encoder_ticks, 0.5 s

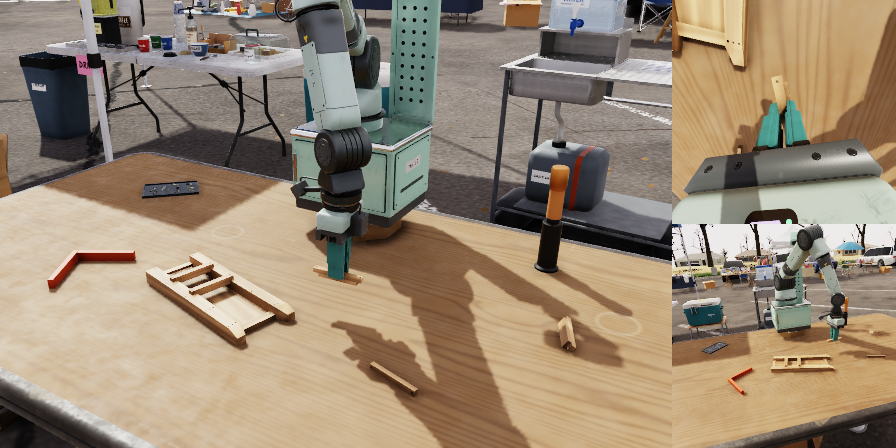R joints -14 47 17 117 -40 23 -33, 369 160 88, 0 -4 -100, -99 -12 0, 11. Camera 1232 675 616, -78 -47 -40, -52 86 0
1884,2583,2243,3383,1589,2305,1678,11

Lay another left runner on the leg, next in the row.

2073,2603,2311,3375,1439,2333,1299,8
